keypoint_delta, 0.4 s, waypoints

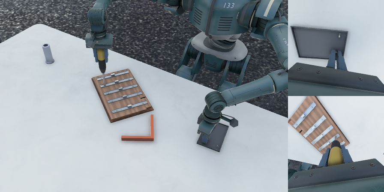R -186 757 1047, 0 100 0, -100 0 4, 33. L 257 913 721, -1 100 0, -57 -1 -82, 6. Base. Camera 1692, 0 68 73, 100 -1 0

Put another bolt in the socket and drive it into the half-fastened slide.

R500504500468500501532500499 L501504499497499496502499504 B500500500
